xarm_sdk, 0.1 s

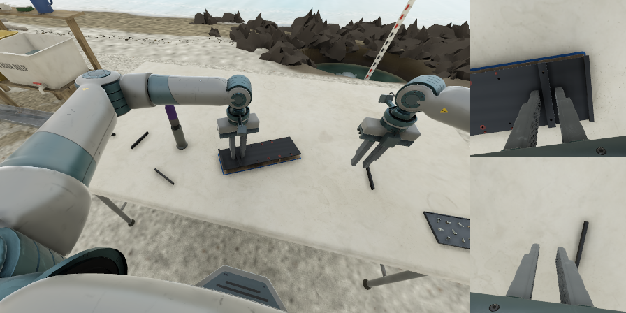R 603 -307 829, -1 0 -100, -1 -100 0, 26. L 564 117 797, 0 0 -100, -47 88 0, 24. Base. Head 14 50. Camera 130 18 1318, 62 16 -77, 24 -97 0
right.set_servo_cartesian([603.2, -307.4, 829.1, 179.9, 0.3, -0.5])
right.set_gripper_position(174)
left.set_servo_cartesian([563.7, 116.9, 797.1, 180.0, 0.0, -151.7])
left.set_gripper_position(158)
base.move(0.0, 0.0, 0.0)
head.move(14.1, 50.0)

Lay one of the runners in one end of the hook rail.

right.set_servo_cartesian([585.5, -337.1, 820.7, 179.9, 0.3, -0.5])
left.set_servo_cartesian([564.6, 117.0, 804.1, 179.9, 0.1, -151.7])
head.move(13.9, 50.1)
